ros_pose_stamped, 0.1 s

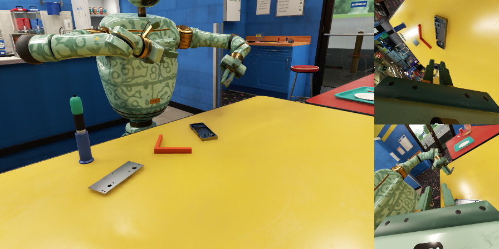R 460 -117 333, -17 96 -21, 93 9 -35, 27. L 457 176 184, 24 -76 -61, 55 62 -56, 14. Base. Camera 1205 -682 411, -72 61 -35, 65 76 -3
right_pose: {position: {x: 0.4605, y: -0.1168, z: 0.3334}, orientation: {x: -0.601, y: -0.494, z: -0.310, w: 0.546}}
right_gripper: {position: 0.0265}
left_pose: {position: {x: 0.4566, y: 0.1760, z: 0.1842}, orientation: {x: 0.216, y: 0.870, z: -0.379, w: 0.231}}
left_gripper: {position: 0.0138}
base: {forward: 0.0000, left: 0.0000, turn_left: 0.000}

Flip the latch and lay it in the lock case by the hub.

right_pose: {position: {x: 0.4631, y: -0.0901, z: 0.3364}, orientation: {x: -0.633, y: -0.477, z: -0.251, w: 0.556}}
left_pose: {position: {x: 0.4522, y: 0.1351, z: 0.2106}, orientation: {x: 0.204, y: 0.816, z: -0.460, w: 0.284}}
left_gripper: {position: 0.0073}
